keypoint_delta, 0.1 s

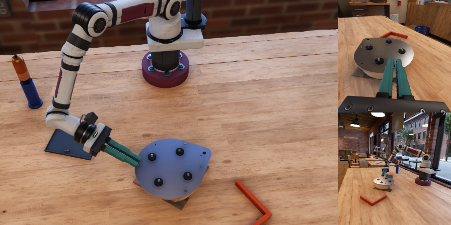R -92 869 553, 87 32 -38, -41 6 -91, 6. Camera 954, 0 77 64, 100 0 0

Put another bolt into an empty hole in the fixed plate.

R501500500501502504498502496
